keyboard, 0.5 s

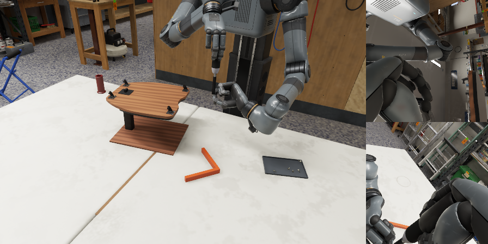R 120 275 858, 0 99 -12, 1 -12 -99, 18, tips 11 28 123, 25 65 124, 6 61 124, -14 43 57. L 118 423 855, -98 9 20, -11 57 -81, 0, tips 17 -39 108, 24 -51 109, 6 -44 67, -13 -42 59. Base. Camera 1406, 1 54 84, 100 -2 0

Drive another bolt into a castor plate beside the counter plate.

R> d1 w1 e18 x15
